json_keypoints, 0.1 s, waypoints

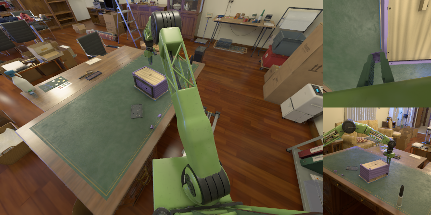R 1049 206 190, 0 0 -100, -81 59 0, 17. Base. Head -5 50. Camera 17 188 737, 64 -6 -77, -9 -100 0
{"arm": {"points": [1049.0, 206.5, 309.6, 1064.2, 195.7, 189.7, 1034.7, 217.3, 189.6]}, "base": [0.0, 0.0, 0.000], "head": [-0.088, 0.874]}

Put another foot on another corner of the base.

{"arm": {"points": [1050.5, 251.9, 305.0, 1058.2, 244.9, 185.0, 1043.7, 258.9, 185.0]}, "base": [0.0, -0.6, -0.001], "head": [-0.099, 0.874]}
